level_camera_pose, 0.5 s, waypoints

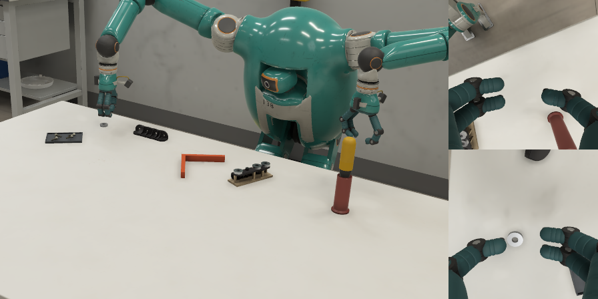R -354 723 2010, 0 100 0, -14 0 -99, 37, tips 0 -28 130, 12 26 131, -12 27 131. L 417 643 1663, 0 100 0, 58 0 -81, 41, tips 0 29 129, 12 -29 131, -12 -28 131. Base. Camera 772, 2 38 92, 100 -5 0
R411681752500600500486500401037t500500500i500500500m500500500 L604661666500600500558500419041t500500500i500500500m500500500 B500500500

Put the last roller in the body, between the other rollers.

R406692757500600500484500401037 Lt500501501
